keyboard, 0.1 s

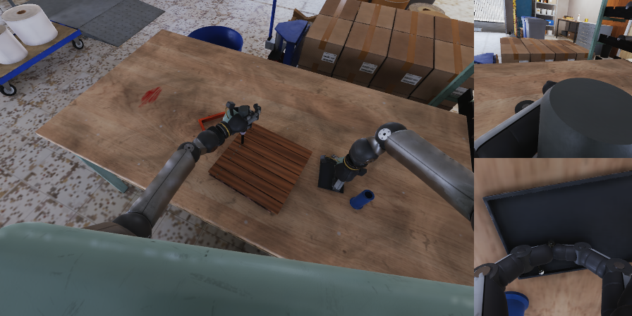R 387 763 358, 2 100 5, 36 -6 93, 0, tips 0 -9 128, 23 102 130, 0 6 131, -23 99 133. L 72 575 574, 74 -3 68, 67 -3 -74, 0, tips 0 -2 137, 23 31 53, 0 17 78, -23 34 48. Base. Camera 766, 0 86 52, 100 0 0

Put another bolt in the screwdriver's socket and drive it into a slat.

R> ring 0 -2 1 L> middle 0 1 0
